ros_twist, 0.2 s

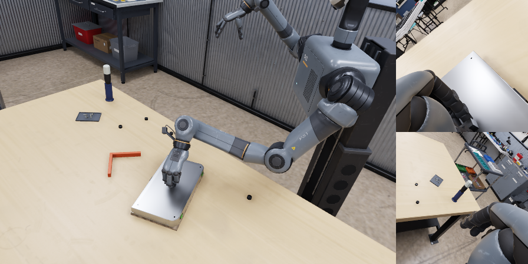R 388 -466 423, 0 0 -100, 100 0 0, 96, tips 17 -13 122, 29 106 123, 6 107 125, -18 107 121. L 595 211 59, -5 0 -100, -32 -95 1, 4, tips 17 -35 124, 24 -55 125, 6 -55 124, -14 -42 56. Base. Camera 542 996 848, -3 -82 -57, -100 -3 9

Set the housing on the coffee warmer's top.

right_twist: {linear: {x: 0.000, y: 0.000, z: 0.000}, angular: {x: 0.00, y: 0.00, z: 0.00}}
right_gripper: {position: 0.096}
right_thumb: {thumb_x: 0.000, thumb_y: 0.000, thumb_z: 0.000}
right_index: {index_x: 0.000, index_y: 0.000, index_z: 0.000}
right_middle: {middle_x: 0.000, middle_y: 0.000, middle_z: 0.000}
right_ring: {ring_x: 0.000, ring_y: 0.000, ring_z: 0.000}
left_twist: {linear: {x: 0.016, y: 0.008, z: 0.000}, angular: {x: 0.00, y: 0.00, z: 0.00}}
left_gripper: {position: 0.000}
left_thumb: {thumb_x: 0.000, thumb_y: 0.000, thumb_z: 0.000}
left_index: {index_x: 0.000, index_y: 0.000, index_z: 0.000}
left_middle: {middle_x: 0.000, middle_y: 0.000, middle_z: 0.000}
left_ring: {ring_x: 0.000, ring_y: 0.000, ring_z: 0.000}
cmd_vel: {linear: {x: 0.000, y: 0.000}, angular: {z: 0.00}}
